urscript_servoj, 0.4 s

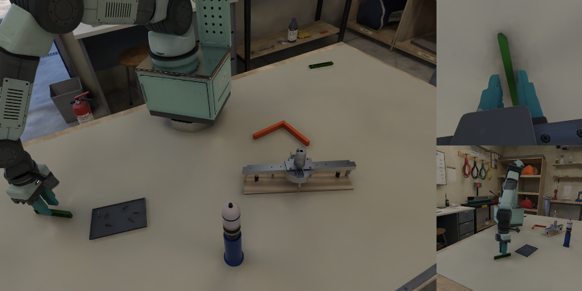R joints 10 63 -14 86 23 34 46, 516 -209 40, 1 -1 -100, -99 -15 0, 22. Camera 799 422 670, -68 -28 -68, -32 94 -7
servoj([0.1663, 1.1025, -0.2521, 1.4978, 0.4017, 0.5874, 0.8058])
rq_move(195)

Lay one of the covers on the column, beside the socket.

servoj([0.1695, 1.1328, -0.2475, 1.4866, 0.4098, 0.5687, 0.8109])
